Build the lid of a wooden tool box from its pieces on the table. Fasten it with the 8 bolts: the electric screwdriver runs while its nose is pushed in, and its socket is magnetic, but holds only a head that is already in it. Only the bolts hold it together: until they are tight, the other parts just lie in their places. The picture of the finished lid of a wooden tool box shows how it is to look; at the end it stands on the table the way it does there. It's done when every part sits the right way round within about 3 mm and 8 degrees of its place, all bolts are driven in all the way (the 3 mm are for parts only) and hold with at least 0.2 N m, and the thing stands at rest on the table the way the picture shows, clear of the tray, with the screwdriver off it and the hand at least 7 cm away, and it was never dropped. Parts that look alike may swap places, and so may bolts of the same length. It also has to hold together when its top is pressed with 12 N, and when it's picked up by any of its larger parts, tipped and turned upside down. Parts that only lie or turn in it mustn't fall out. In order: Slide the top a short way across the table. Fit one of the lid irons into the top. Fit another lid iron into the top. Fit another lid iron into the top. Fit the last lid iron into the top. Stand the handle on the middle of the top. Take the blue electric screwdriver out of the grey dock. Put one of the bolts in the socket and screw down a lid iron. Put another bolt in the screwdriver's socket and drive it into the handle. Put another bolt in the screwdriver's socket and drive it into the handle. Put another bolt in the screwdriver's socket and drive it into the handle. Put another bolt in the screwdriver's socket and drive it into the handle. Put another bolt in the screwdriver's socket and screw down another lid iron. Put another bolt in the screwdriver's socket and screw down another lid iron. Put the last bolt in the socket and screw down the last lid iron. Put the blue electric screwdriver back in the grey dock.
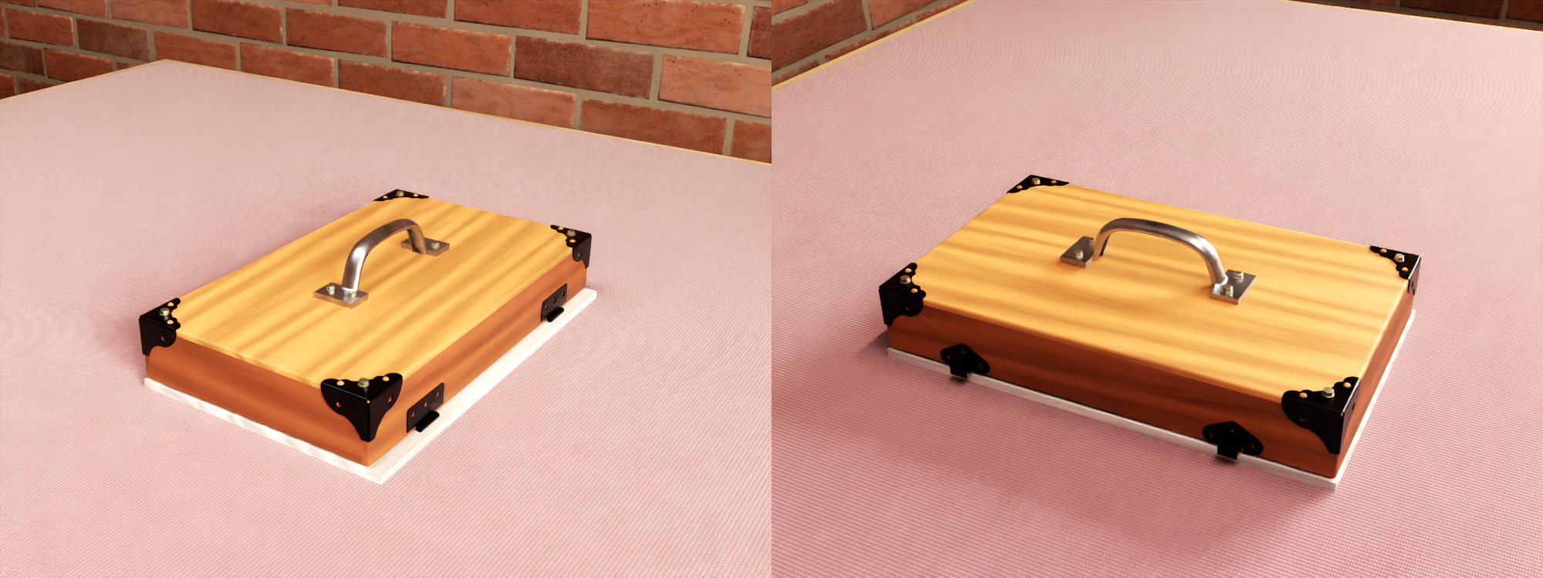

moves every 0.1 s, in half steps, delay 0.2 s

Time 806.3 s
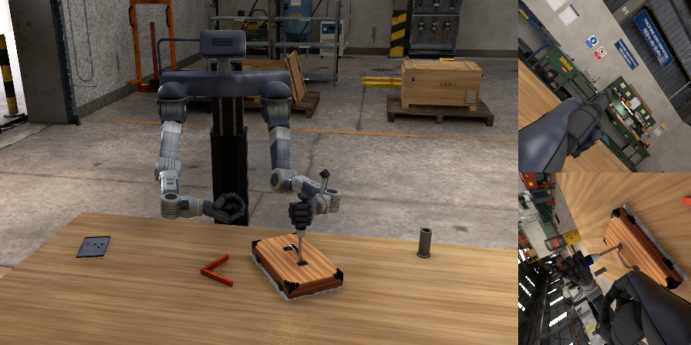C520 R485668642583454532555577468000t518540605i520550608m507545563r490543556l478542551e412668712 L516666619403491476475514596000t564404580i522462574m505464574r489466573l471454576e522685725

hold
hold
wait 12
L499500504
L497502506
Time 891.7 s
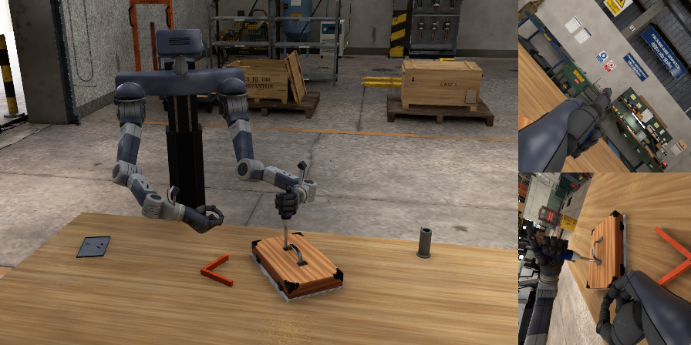C520 R465691666575503566555553435000t518541606i520550608m506545563r490543556l478542551e372674717 L506669643409492459458514590000t564404580i522463574m505464574r489466573l471455576e489681744

L499508501
hold
L500508503
hold
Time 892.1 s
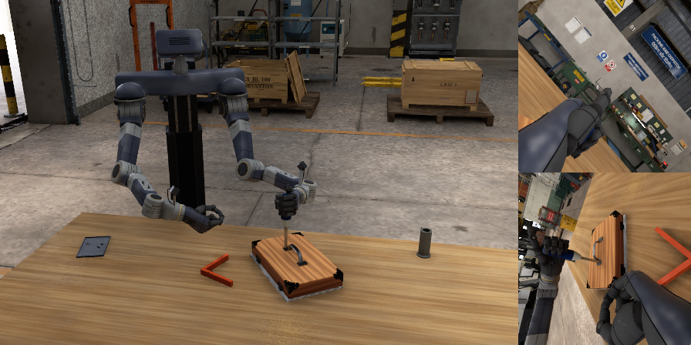C520 R465691666575503566555553435000t518541606i520550608m506545563r490543556l478542551e372674717 L506669643409492459458514590000t564404580i522463574m505464574r489466573l471455576e489681744

hold
L500508503
hold
Lr499498493
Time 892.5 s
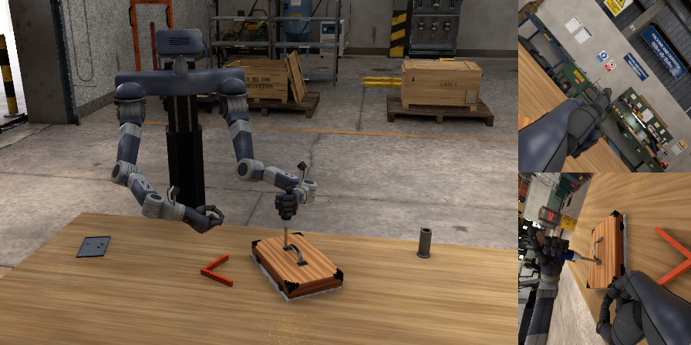C520 R465691666575503566555553435000t518541606i520550608m506545563r490543556l478542551e372674717 L506670643409492459458514590000t564404580i522463574m505464574r489466573l471455576e489681744

L499508501
hold
L500508503
L500508503
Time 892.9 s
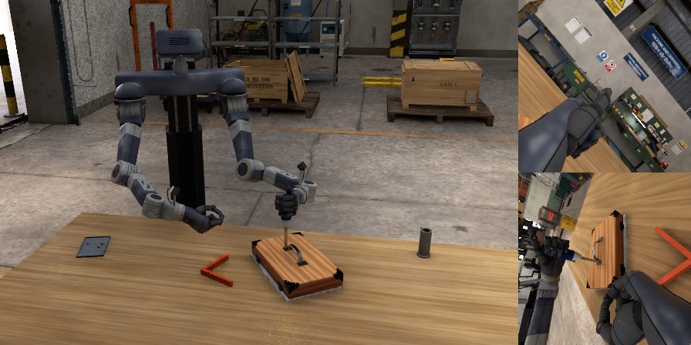C520 R465691666575503566555553435000t518541606i520550608m506545563r490543556l478542551e372674717 L506670642409492459458514590000t564404580i522463574m505464574r489466573l471455576e489681744

hold
L500510503
hold
hold
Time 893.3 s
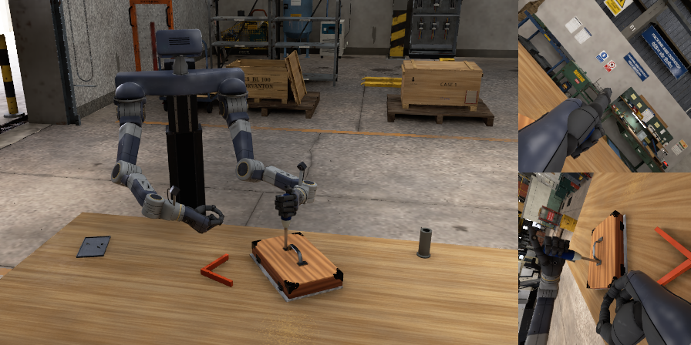C520 R465691666575503566555553435000t518541606i520550608m506545563r490543556l478542551e372674717 L506670643409492459458514590000t564404580i522463574m505464574r489466573l471455576e489681744

hold
hold
L500510503
hold
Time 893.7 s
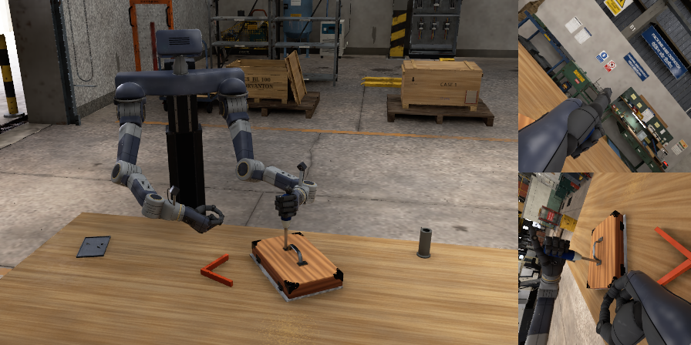C520 R465691666575503566555553435000t518541606i520550608m506545563r490543556l478542551e372674717 L506670643409492459458514590000t564404580i522463574m505464574r489466573l471455576e489681744

hold
hold
L500510503
hold
